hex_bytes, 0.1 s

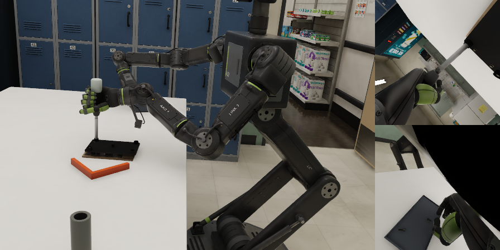R -222 468 1726, 15 98 8, 46 0 -89, 0, tips 18 36 106, 19 58 108, 6 43 74, -10 40 66, -21 39 59. L -336 351 1174, -73 5 -68, 66 -17 -73, 0, tips 35 -63 103, 20 -37 69, 5 -36 69, -9 -31 66, -21 -29 64. Base. Camera 507, 2 31 95, 100 -7 0

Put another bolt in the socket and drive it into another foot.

800800800800800800FFF80080080080080080080080080080080080080080080080080F8017D5815804FFF800800800800800800800800800800800800800800800800800800
